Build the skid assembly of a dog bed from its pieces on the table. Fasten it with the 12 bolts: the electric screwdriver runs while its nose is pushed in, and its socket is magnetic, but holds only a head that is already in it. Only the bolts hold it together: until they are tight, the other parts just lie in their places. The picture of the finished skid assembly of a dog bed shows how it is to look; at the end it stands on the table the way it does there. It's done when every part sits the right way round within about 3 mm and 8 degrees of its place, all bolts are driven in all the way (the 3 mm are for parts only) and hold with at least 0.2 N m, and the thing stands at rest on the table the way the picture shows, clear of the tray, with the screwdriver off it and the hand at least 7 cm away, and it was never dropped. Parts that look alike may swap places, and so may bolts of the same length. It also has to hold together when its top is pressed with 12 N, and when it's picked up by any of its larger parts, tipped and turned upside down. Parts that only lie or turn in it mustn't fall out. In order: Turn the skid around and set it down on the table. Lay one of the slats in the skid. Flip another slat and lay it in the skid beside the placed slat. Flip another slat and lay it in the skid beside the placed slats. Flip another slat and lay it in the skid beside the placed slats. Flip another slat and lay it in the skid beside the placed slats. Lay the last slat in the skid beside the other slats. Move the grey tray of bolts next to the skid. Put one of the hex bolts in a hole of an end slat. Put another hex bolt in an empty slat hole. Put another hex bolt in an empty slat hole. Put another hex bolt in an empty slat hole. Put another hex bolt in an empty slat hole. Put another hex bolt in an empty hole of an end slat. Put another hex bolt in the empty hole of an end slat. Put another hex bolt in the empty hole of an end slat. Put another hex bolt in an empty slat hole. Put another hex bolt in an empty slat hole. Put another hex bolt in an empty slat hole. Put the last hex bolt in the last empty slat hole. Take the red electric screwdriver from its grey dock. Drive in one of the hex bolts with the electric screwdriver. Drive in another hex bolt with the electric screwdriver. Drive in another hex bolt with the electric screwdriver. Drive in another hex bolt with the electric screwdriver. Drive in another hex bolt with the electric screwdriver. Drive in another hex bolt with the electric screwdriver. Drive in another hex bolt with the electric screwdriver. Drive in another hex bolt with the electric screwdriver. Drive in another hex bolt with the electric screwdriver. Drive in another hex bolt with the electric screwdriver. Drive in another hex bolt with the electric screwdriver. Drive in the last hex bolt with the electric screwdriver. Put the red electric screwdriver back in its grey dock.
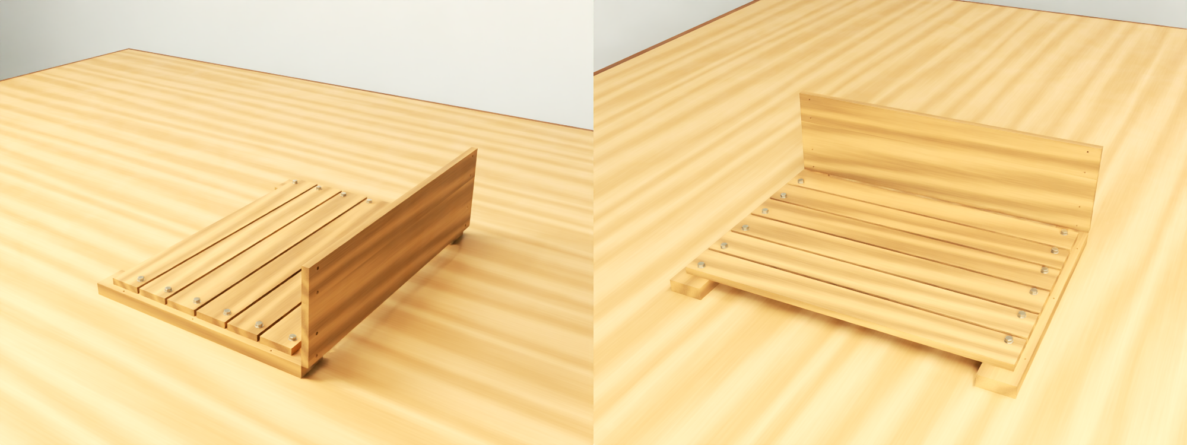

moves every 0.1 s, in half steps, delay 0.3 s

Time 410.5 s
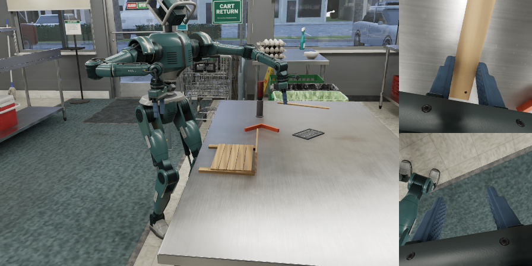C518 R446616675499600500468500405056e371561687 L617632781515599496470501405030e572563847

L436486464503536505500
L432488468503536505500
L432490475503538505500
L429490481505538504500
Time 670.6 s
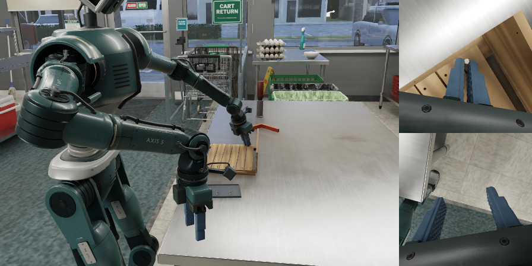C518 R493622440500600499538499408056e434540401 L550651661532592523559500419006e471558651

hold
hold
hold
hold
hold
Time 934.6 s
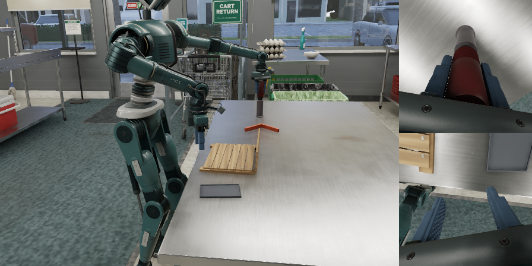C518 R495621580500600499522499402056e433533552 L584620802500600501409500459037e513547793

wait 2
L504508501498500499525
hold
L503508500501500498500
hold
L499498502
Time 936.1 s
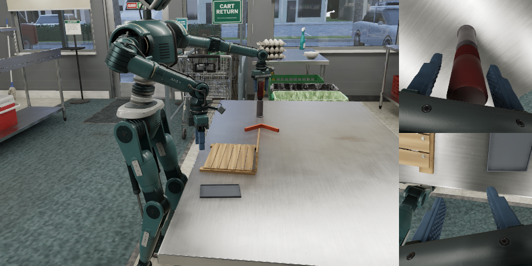C518 R495621580500600499522499402056e433533552 L584614802500600501409500459062e512544795

L500436497
L498448499e498478506
L498468499
hold
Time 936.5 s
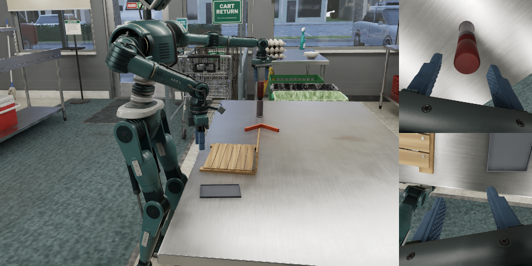C518 R495621580500600499521499402056e433533552 L584598802500600501409501459062e510539797

hold
hold
L501500498
hold
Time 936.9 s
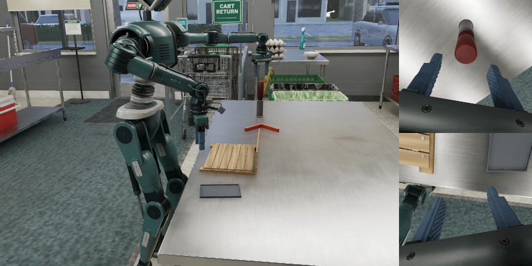C518 R495621580500600499522499402056e433534552 L584594802500600501409500459062e510537797

hold
hold
hold
hold
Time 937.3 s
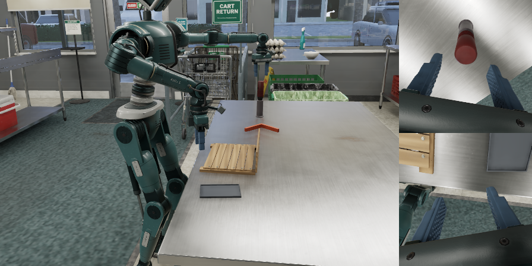C518 R495621580500600499522499402056e433534552 L584594802500600501409500459062e510537797

hold
hold
hold
hold
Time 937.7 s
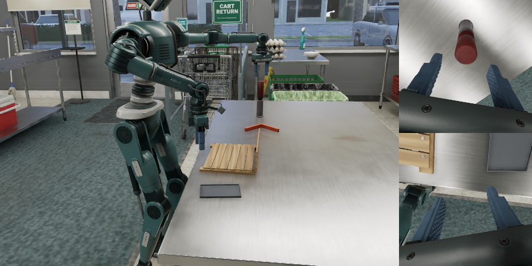C518 R495621580500600499522499402056e433534552 L584594802500600501409500459062e510537797

done
